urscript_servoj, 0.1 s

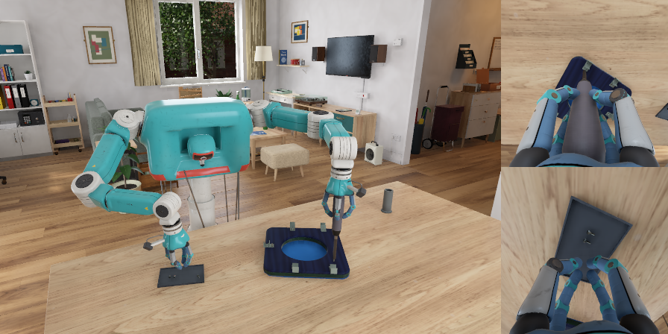R joints 50 35 -58 91 63 -83 -90, 452 -144 48, 0 12 -99, -85 52 7, 14, tips 0 -14 123, 13 0 123, 0 14 123, -13 0 123. L joints 80 46 -72 51 -89 88 -14, 607 332 220, -1 0 -100, 82 -57 -1, 22, tips 0 17 122, 18 0 122, 0 -18 122, -17 0 122. Torso joints 476. Base. Camera 1446 -210 703, -91 28 -32, 30 95 -2
servoj([0.8706, 0.6087, -1.0208, 1.5868, 1.1042, -1.4463, -1.5694]) # right
rq_move(227) # right
set_thumb([0.000, -0.014, 0.123]) # right
set_index([0.013, 0.000, 0.123]) # right
set_middle([0.000, 0.014, 0.123]) # right
set_ring([-0.013, 0.000, 0.123]) # right
servoj([1.4023, 0.8001, -1.2527, 0.8941, -1.5566, 1.5436, -0.2387]) # left
rq_move(211) # left
set_thumb([0.000, 0.017, 0.122]) # left
set_index([0.018, 0.000, 0.122]) # left
set_middle([0.000, -0.018, 0.122]) # left
set_ring([-0.017, 0.000, 0.122]) # left
set_torso([0.476])
set_base([0.000, 0.000, 0.0000])

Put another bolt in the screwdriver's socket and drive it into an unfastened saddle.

servoj([0.9159, 0.6293, -1.0950, 1.5948, 1.1117, -1.4497, -1.8608]) # right
rq_move(226) # right
set_index([0.014, 0.000, 0.123]) # right
set_middle([0.000, 0.013, 0.123]) # right
set_ring([-0.014, 0.000, 0.123]) # right
servoj([1.4038, 0.8013, -1.2523, 0.8957, -1.5561, 1.5456, -0.2377]) # left
rq_move(240) # left
set_thumb([0.000, -0.013, 0.099]) # left
set_index([-0.024, -0.004, 0.082]) # left
set_middle([0.000, 0.025, 0.078]) # left
set_ring([0.025, -0.004, 0.082]) # left
set_base([0.000, 0.000, -0.0001])
